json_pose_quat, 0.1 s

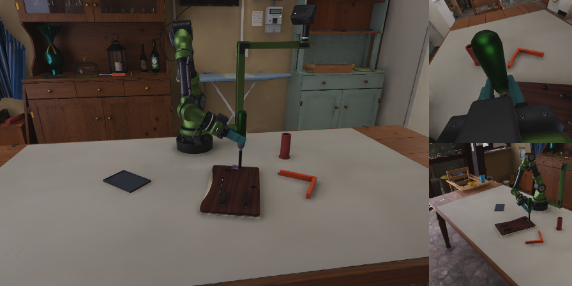R 289 147 140, 3 87 -49, 100 -3 1, 33. Camera 1257 -93 507, -92 14 -36, 15 99 0
{"arm": {"position": [0.289, 0.147, 0.140], "rotation": [0.347, -0.620, -0.602, -0.364], "gripper": 0.033}}

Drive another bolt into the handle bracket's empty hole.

{"arm": {"position": [0.288, 0.147, 0.136], "rotation": [0.345, -0.620, -0.603, -0.363], "gripper": 0.000}}
